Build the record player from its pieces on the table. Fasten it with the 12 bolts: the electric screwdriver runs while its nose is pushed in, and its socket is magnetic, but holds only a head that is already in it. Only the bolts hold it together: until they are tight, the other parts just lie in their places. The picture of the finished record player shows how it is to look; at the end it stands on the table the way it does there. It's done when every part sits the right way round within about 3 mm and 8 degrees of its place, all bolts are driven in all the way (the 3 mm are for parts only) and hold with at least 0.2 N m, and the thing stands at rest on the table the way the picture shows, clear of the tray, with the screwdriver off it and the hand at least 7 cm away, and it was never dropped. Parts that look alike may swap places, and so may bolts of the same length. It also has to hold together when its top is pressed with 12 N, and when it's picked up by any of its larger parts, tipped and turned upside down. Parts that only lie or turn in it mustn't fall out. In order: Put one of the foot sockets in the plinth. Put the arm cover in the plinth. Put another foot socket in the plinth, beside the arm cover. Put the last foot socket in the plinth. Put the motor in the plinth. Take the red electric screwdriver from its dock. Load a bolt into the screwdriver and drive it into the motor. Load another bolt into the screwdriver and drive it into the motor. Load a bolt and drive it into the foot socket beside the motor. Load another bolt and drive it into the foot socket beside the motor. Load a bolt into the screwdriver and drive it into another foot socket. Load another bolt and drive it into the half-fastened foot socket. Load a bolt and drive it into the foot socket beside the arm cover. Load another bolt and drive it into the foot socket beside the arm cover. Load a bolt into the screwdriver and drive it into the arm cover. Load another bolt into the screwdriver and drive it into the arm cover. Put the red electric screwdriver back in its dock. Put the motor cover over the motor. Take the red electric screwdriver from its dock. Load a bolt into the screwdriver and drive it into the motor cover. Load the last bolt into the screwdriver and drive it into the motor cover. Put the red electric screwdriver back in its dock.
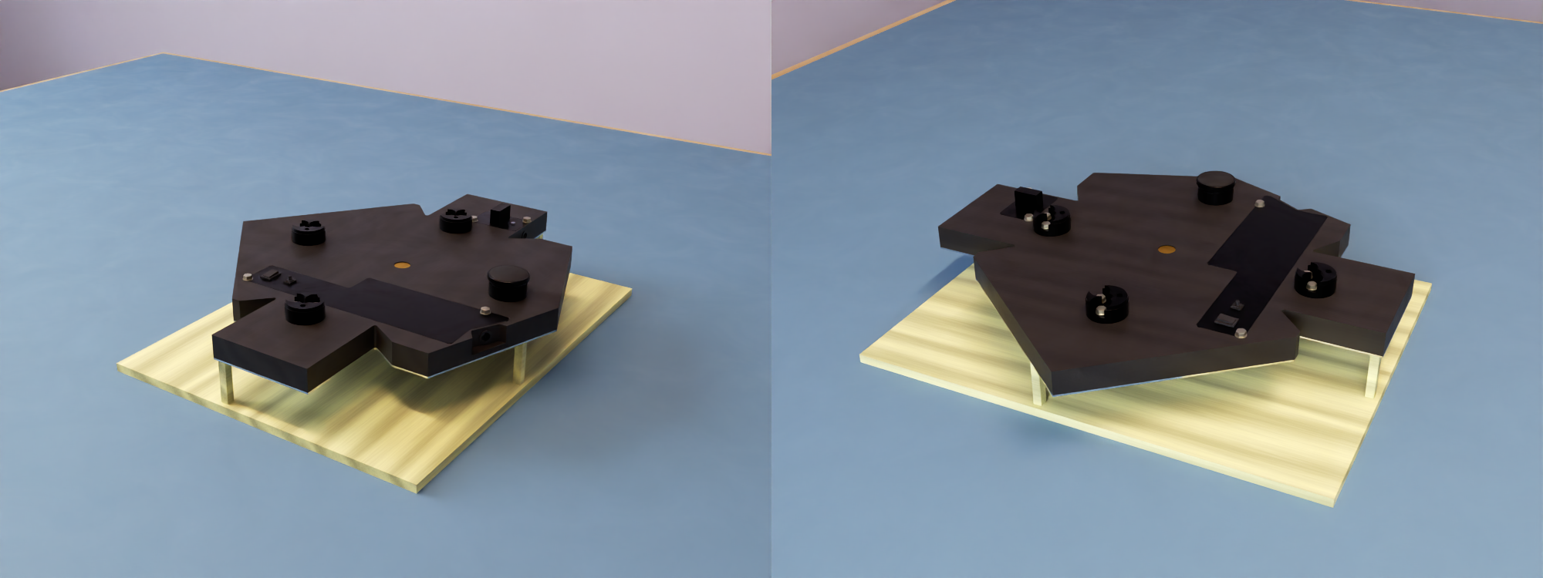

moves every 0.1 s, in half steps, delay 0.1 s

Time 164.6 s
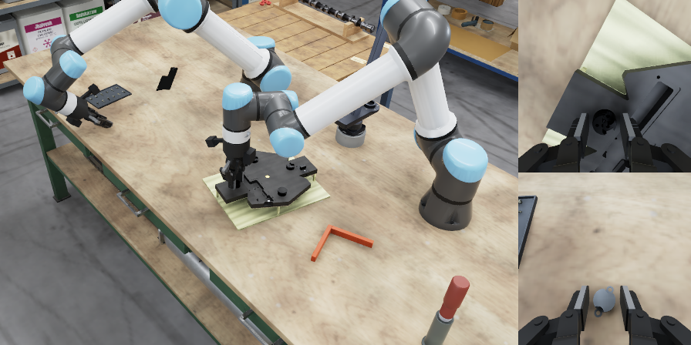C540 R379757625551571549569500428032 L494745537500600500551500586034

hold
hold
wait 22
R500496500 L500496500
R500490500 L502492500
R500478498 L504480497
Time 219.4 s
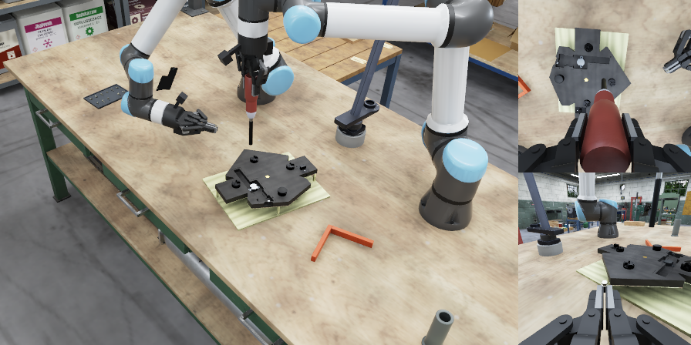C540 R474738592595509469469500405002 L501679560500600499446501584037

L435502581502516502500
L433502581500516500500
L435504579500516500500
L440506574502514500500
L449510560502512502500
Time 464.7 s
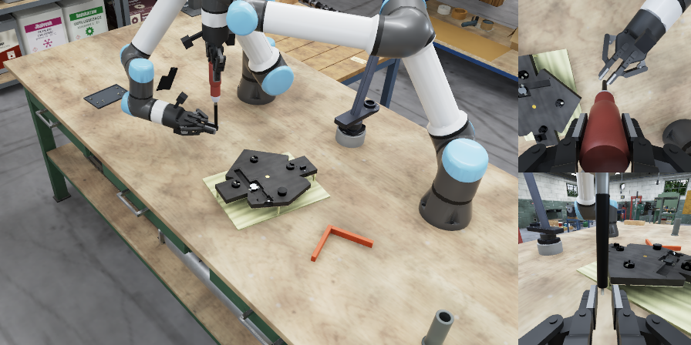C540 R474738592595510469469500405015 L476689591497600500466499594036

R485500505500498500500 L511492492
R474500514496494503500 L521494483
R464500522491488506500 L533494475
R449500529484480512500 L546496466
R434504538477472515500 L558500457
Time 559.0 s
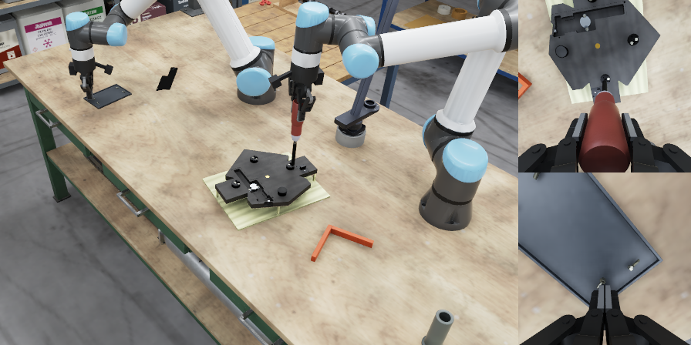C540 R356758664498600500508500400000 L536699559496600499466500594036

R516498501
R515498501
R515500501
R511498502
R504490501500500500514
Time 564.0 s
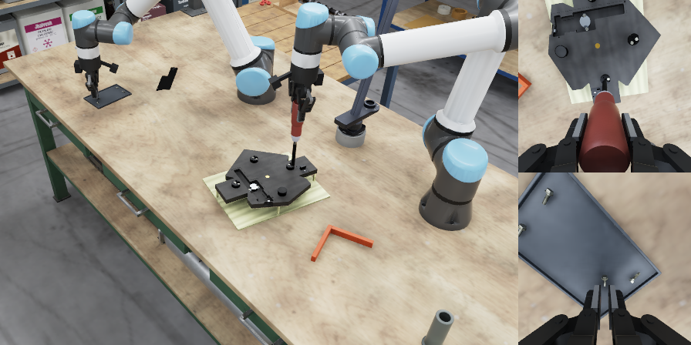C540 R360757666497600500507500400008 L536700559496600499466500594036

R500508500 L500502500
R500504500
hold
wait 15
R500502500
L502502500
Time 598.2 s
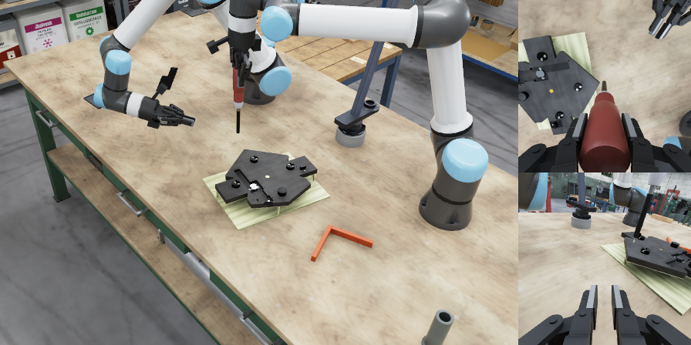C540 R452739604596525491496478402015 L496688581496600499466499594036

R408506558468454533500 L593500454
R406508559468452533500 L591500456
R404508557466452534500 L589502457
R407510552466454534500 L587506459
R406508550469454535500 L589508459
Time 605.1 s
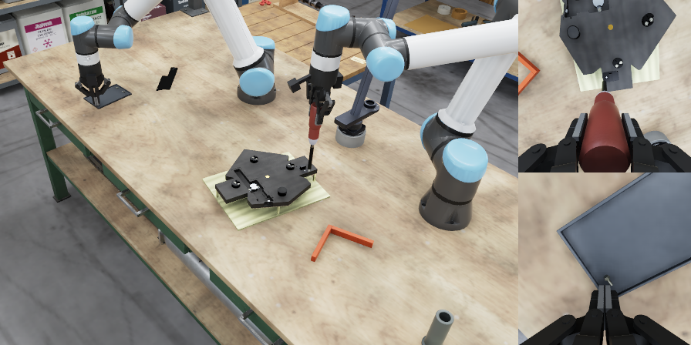C540 R364757655501600498596500530000 L548699556496600499466500594036

R500502508 L500502500
R499500513 L500502500
R495500515
R493500516
R495500515
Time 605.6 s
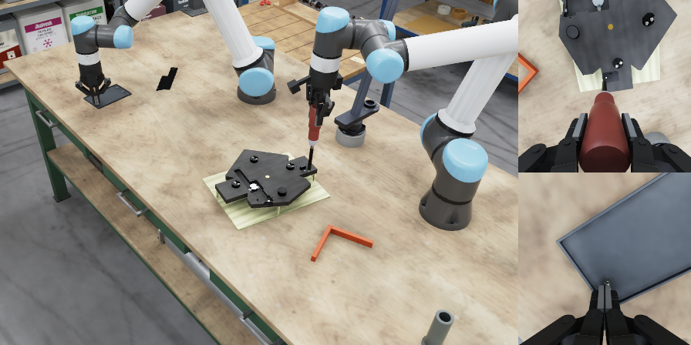C540 R363758658501600498596500529000 L548700556496600499466500594036

R495498517
R495500517
R495500517
R495500515
R495498515
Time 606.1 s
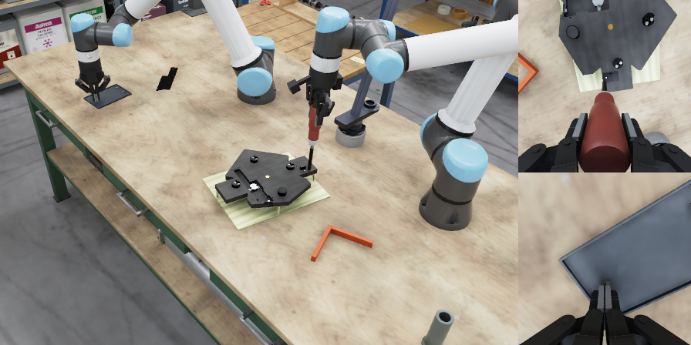C540 R362758662501600498596500529000 L548700556496600499466500594036

R495500515
R497498513
R498494509
R500484502500498500514
R505478495500496500507
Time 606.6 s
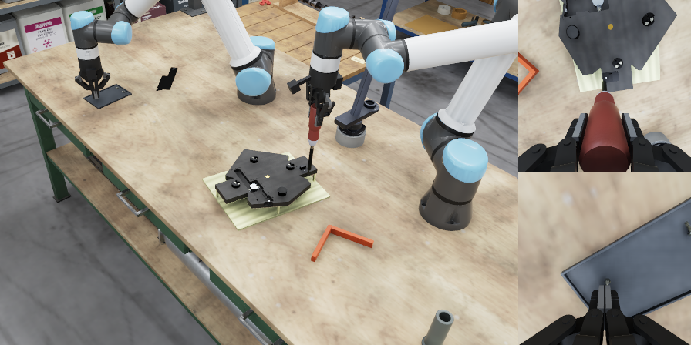C540 R361757666501600498596500529000 L548700556496600499466500594036

R507476492500494500500
R509484492500494498504
R507490494498494498500
hold
R500500502500500500500
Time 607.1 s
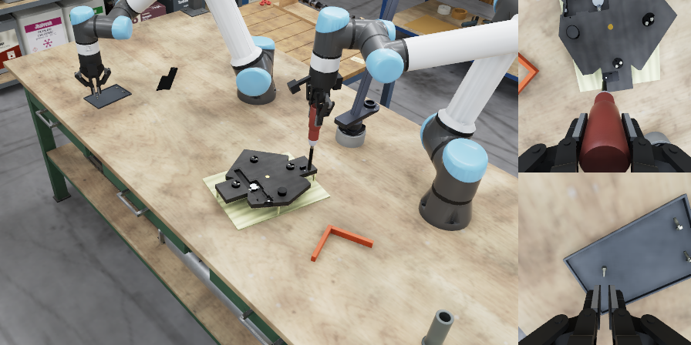C540 R362752664501600497594500534008 L548700556496600499466500594036

hold
R500500500
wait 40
R500502500
R500504500500502500500
R498508500500504500500
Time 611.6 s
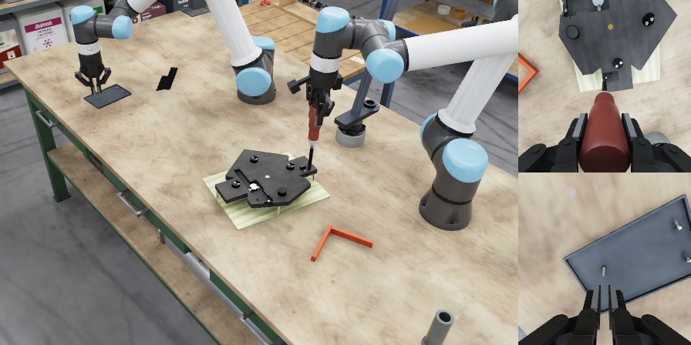C540 R363752664501600497594500534008 L548700556496600499466500594036

R496514503500506500500 L500502500
R496518503500506500500
R498518502 L500504500
R498516502500502500500
R498514502
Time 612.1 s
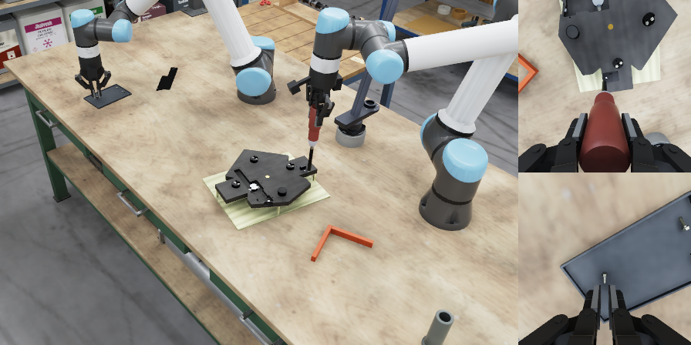C540 R362756665501600497595500530008 L548701556496600499466500594036

R500508500
R500506500
hold
hold
hold
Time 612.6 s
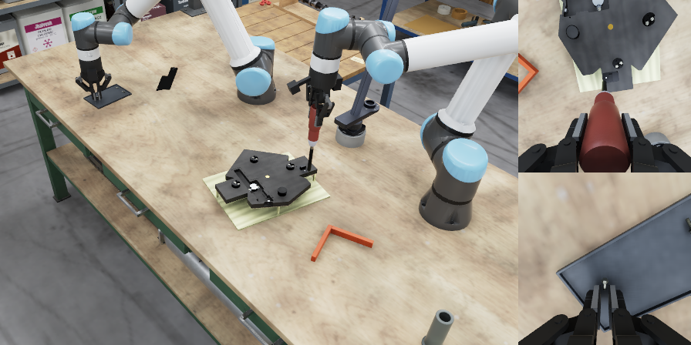C540 R362758665501600497595500530008 L548701556496600499466500594036

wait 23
R500500500500500500503
R500500500500500500503 L500504500
R500500500500500500497 L500506500
L500508500
L500510500
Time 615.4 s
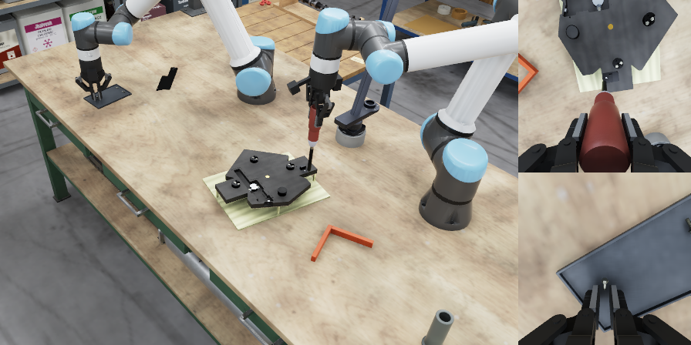C540 R362758665501600497595500530011 L548701556496600499466500594036

R500500502 L500510500
R499500504
R499502504 L500508500
R498502502
L500510500
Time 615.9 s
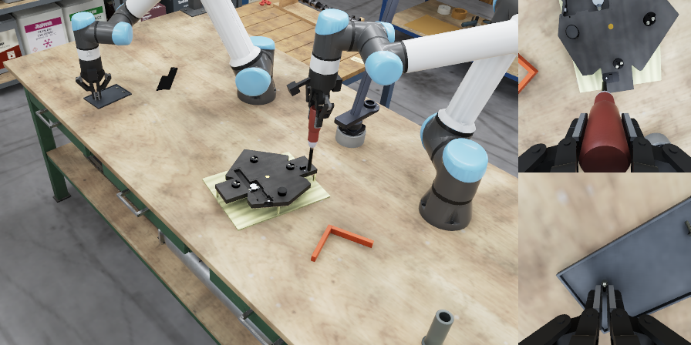C540 R362758666501600497595500530005 L548702556496600499466500594036

hold
hold
hold
hold
hold
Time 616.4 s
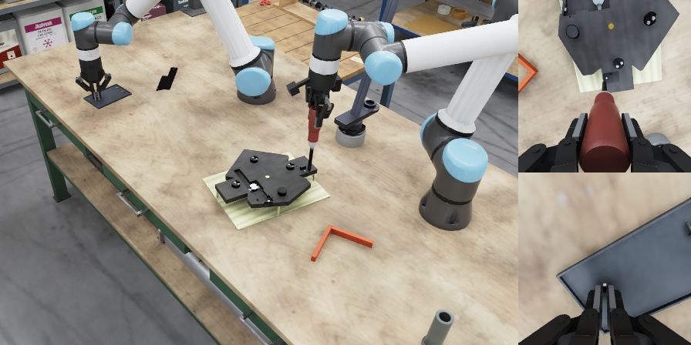C540 R362759666501600497595500530005 L548702555497600499466500594036

hold
hold
hold
L500502502
L500496502
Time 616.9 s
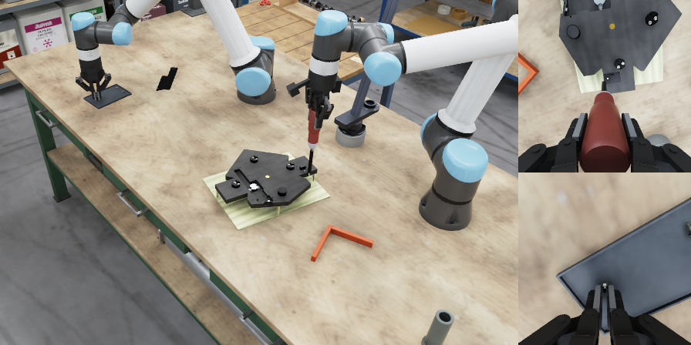C540 R362759666501600497595500530005 L548703555497600498466501594036

L500490500
L500490500
L500488500
L500490502
hold
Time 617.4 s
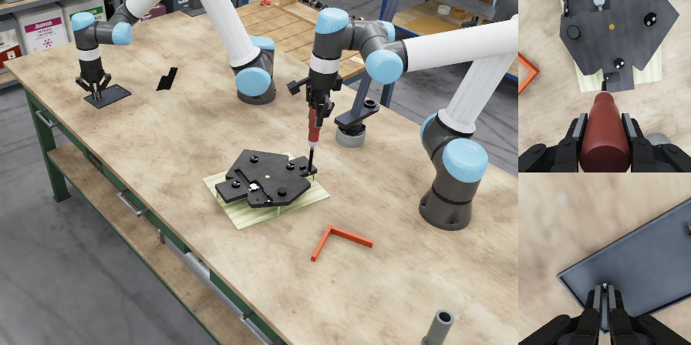C540 R362759666501600497595500530005 L548701555497600498466500594036

hold
hold
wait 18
R500500500500500500495
L498498502
L496498503
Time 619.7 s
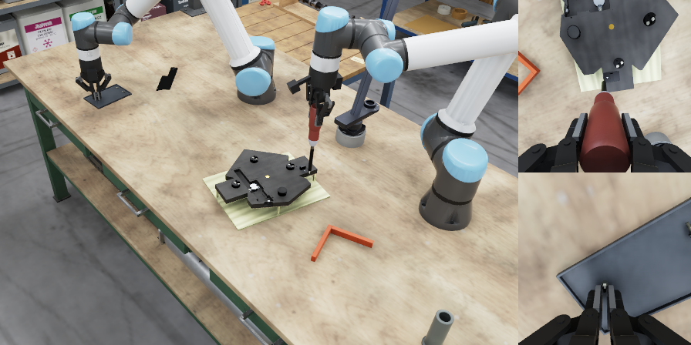C540 R362759666501600497595500530002 L549700555497600498466500594036

L498500502
L498502502
L500502502
L500502502
L500500502502500502500
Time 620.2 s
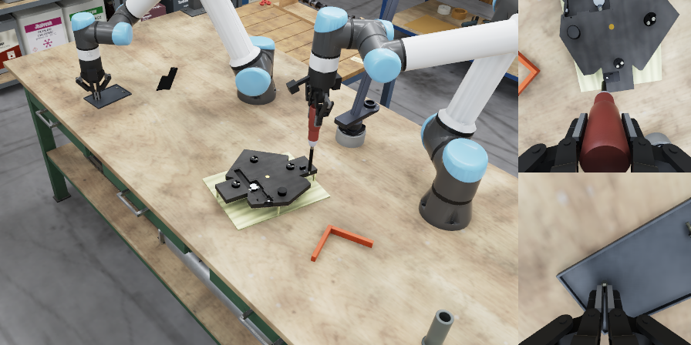C540 R362759666501600497595500530002 L548701556497600498466501594036

hold
hold
hold
hold
hold
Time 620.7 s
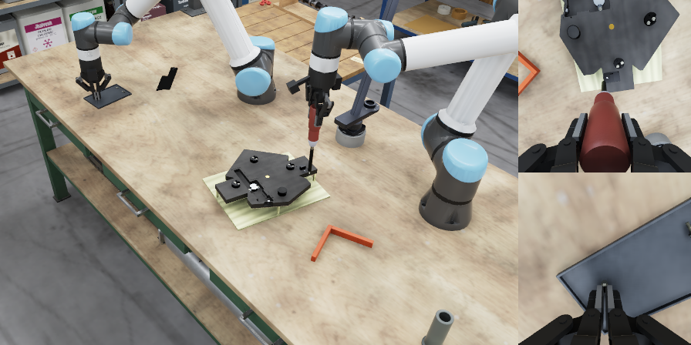C540 R362759666501600497595500530002 L548701556497600497466501594036

hold
hold
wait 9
R500502500 L498500502
R500504500500500500507 L497502505
L497502507
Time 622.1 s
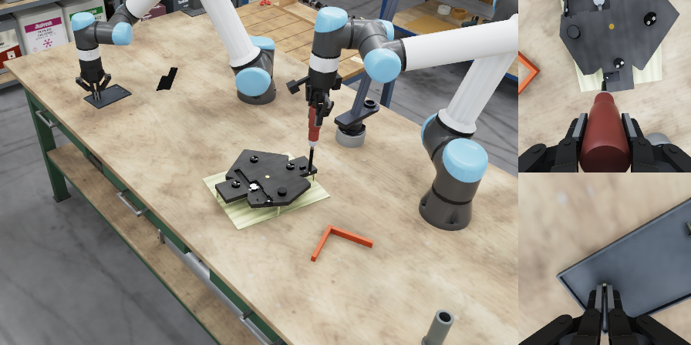C540 R361759666501600497595500530002 L548701556497600497466502594036

L497502507
hold
L497502505
R500502500500500500490
hold
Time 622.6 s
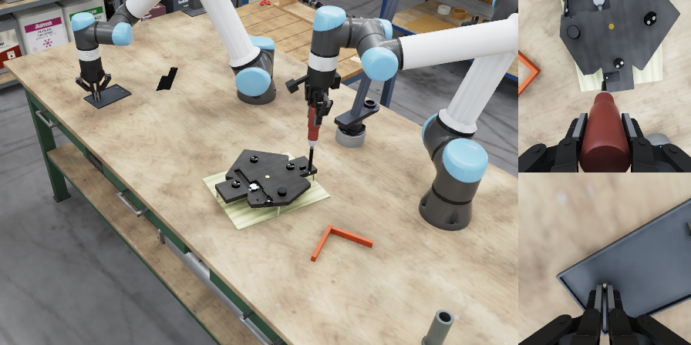C540 R361759666501600497595500530003 L548701557498600496466503594036

L499502504
L498502502
L500502500
L502502498
L502502498
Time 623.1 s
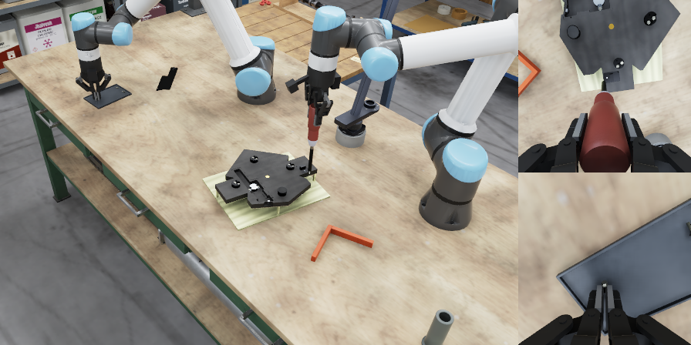C540 R361759666501600497595500530002 L548701556498600496466503594036

L502502498
hold
L498500502
L497500505
L497500505
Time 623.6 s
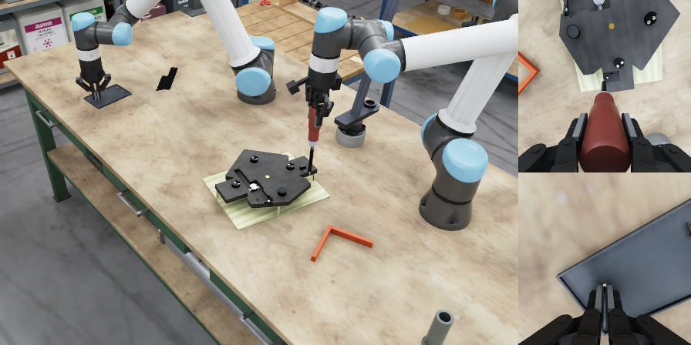C540 R361759666501600497595500530002 L548701556498600497466502594036

hold
hold
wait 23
L496500503
L495500505
hold
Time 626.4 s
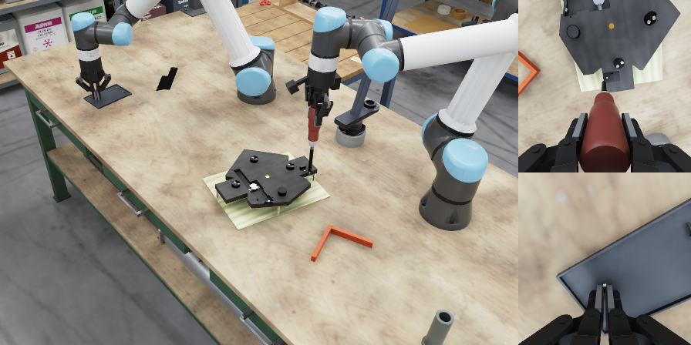C540 R361759666501600497595500530002 L548701556498600497466502594036

L495500505
L495500505
L495500507
hold
hold
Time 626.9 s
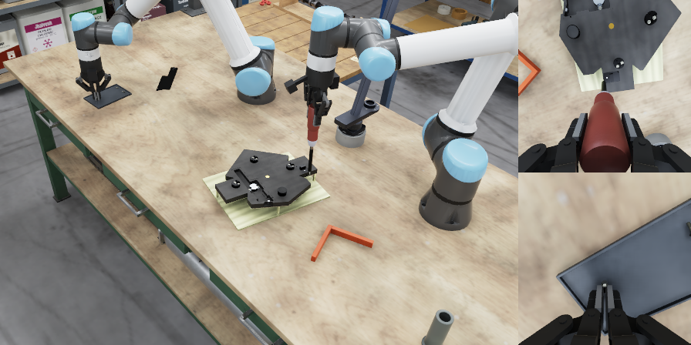C540 R361759666501600497595500530002 L547701557499600495466504594036

L498498502
L500498500
L500498500
L502500500
hold
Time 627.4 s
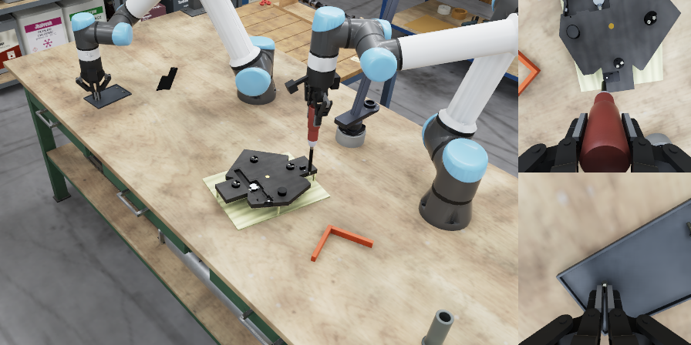C540 R361759666501600497595500530002 L548701557498600496466503594036

L500498500
L496498503
L495498505
hold
hold
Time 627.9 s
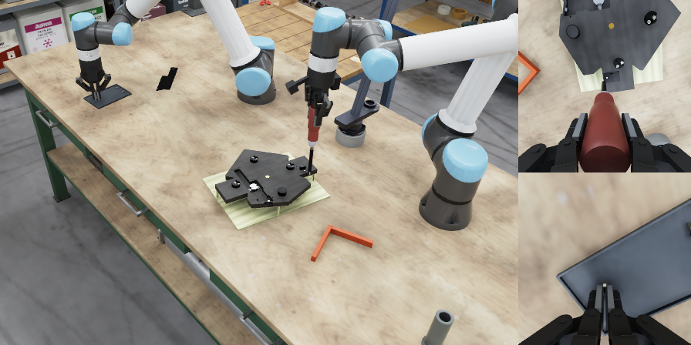C540 R361759666501600497595500530002 L548701557498600496466503594036

hold
hold
hold
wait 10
L498500502
L496504503
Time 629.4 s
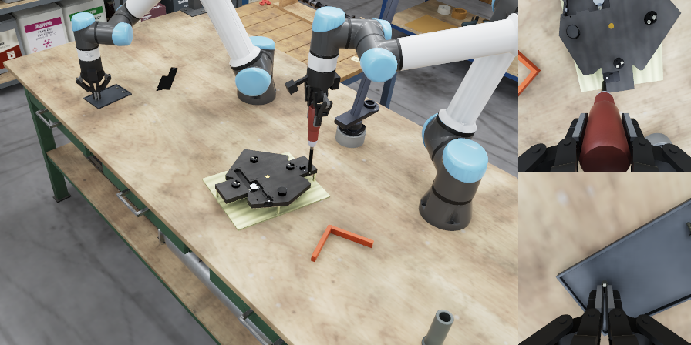C540 R361759666501600497595500530002 L548701557498600496466503594036

L496508503
L497508505
L499508504
L499508504
L498508502
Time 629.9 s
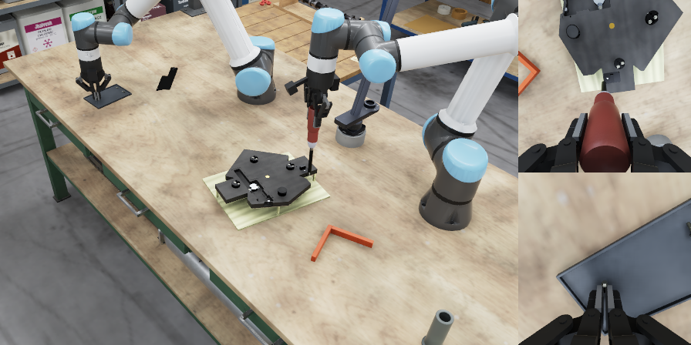C540 R361759666501600497595500530002 L548703557498600495466504594036

hold
hold
hold
hold
hold
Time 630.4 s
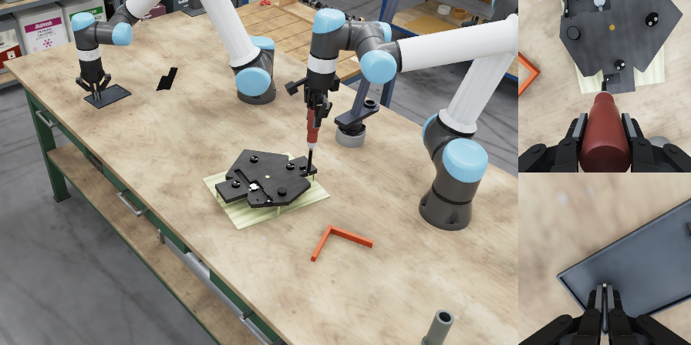C540 R361759666501600497595500530002 L548703557497600495466504594036

hold
hold
hold
hold
hold
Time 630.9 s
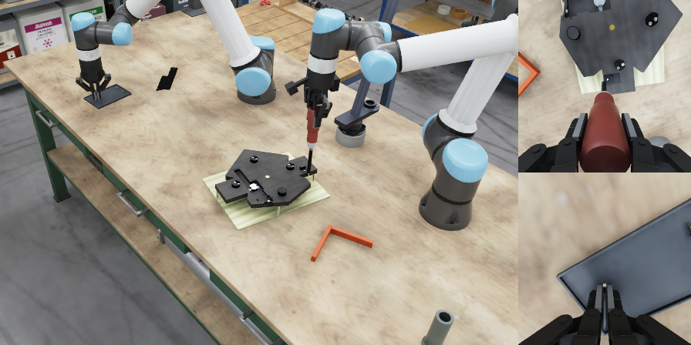C540 R361759666501600497595500530002 L548703557497600495466504594036

hold
hold
hold
hold
hold
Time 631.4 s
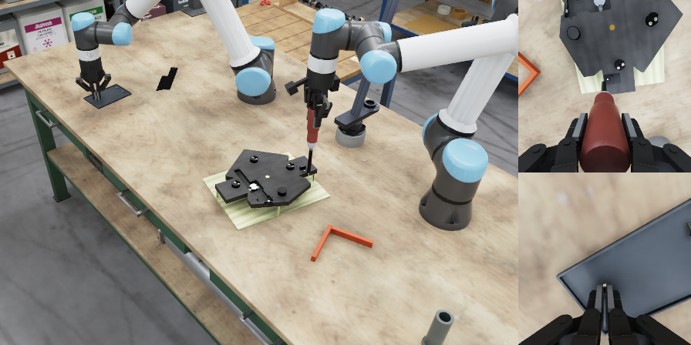C540 R361759666501600497595500530002 L548703557497600495466504594036

hold
hold
L499508504
hold
L499506504
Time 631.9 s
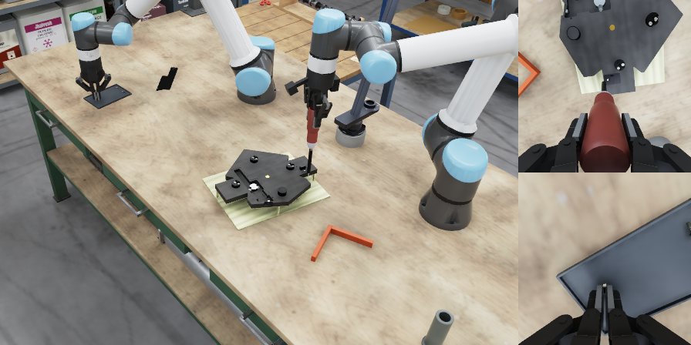C540 R361759666501600497595500530002 L547703557497600495466504594036

hold
hold
hold
hold
hold
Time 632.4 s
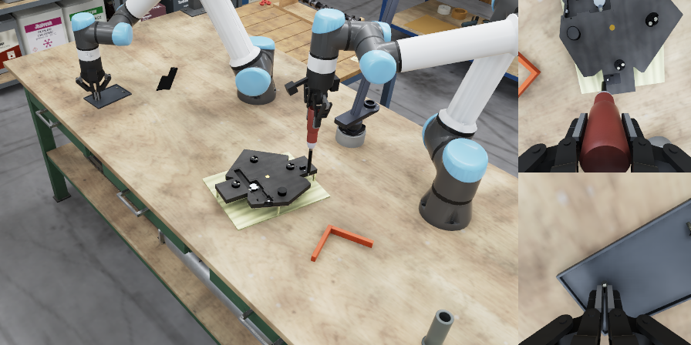C540 R361759666501600497595500530002 L547703557497600495466504594036

L499508506
hold
L499508504
hold
hold
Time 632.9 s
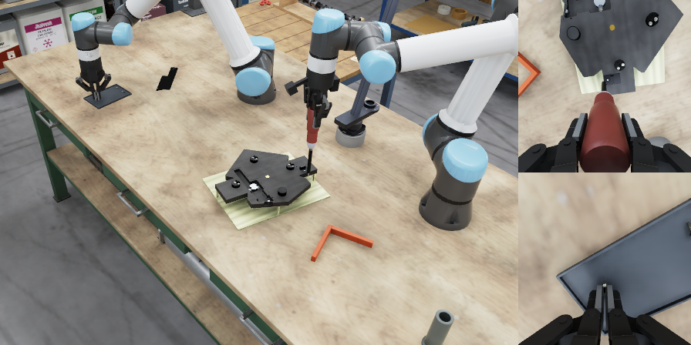C540 R361759666501600497595500530002 L547703557497600495466504594036

hold
L499508504
hold
L501508504
hold
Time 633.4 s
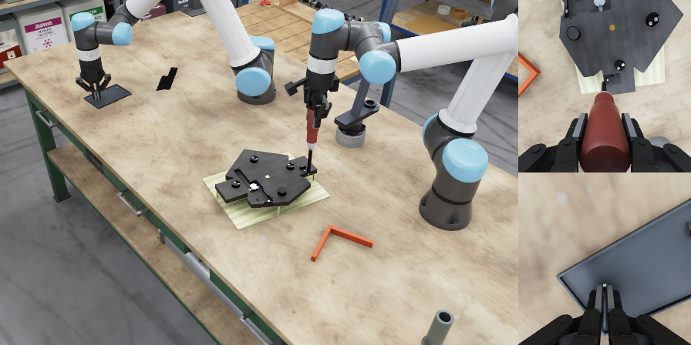C540 R361759666501600497595500530002 L547703557497600495466504594036

hold
hold
hold
hold
hold
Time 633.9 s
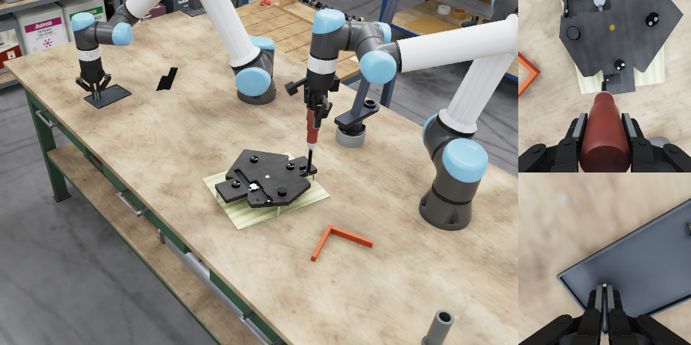C540 R361759666501600497595500530002 L547703557497600495466504594036

hold
hold
hold
hold
hold
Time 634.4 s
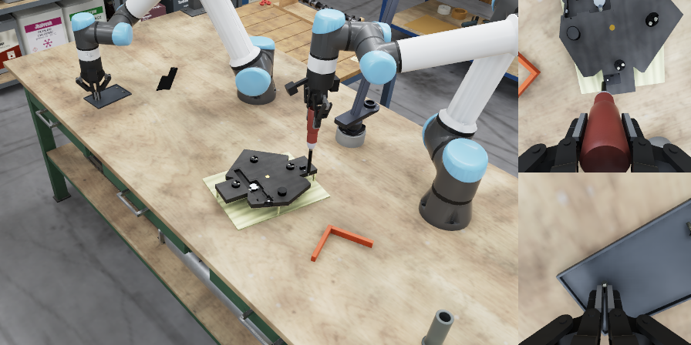C540 R361759666501600497595500530002 L547703557497600495466504594036

hold
hold
hold
hold
hold
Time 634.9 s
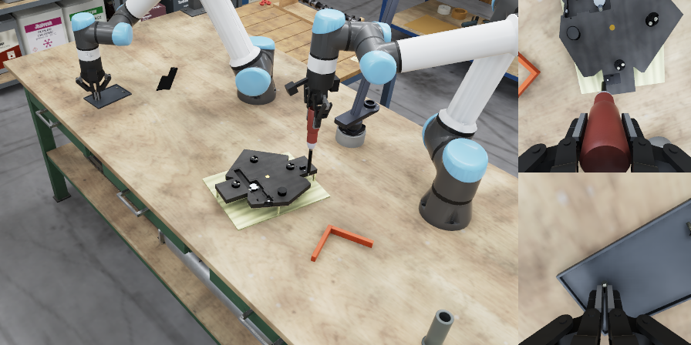C540 R361759666501600497595500530002 L547703557497600495466504594036

hold
hold
hold
hold
hold
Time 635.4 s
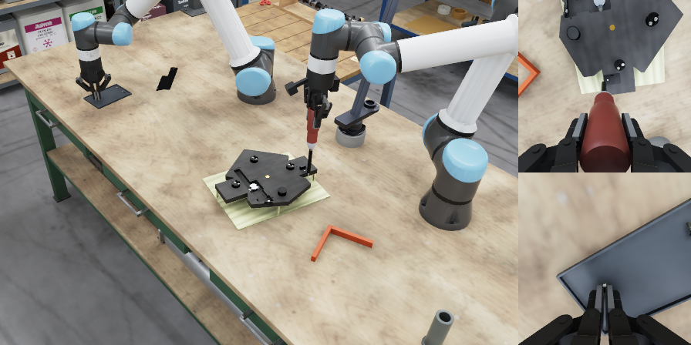C540 R361759666501600497595500530002 L547703557497600495466504594036

hold
hold
L499504504
L499502504
hold
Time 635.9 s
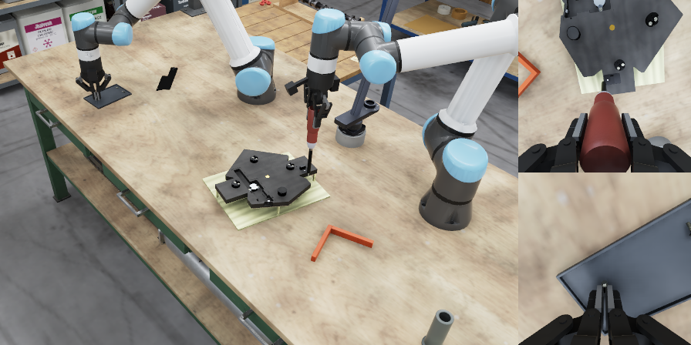C540 R361759666501600497595500530002 L547703557497600495466504594036

L501506504
L501510504
L499512504
hold
hold
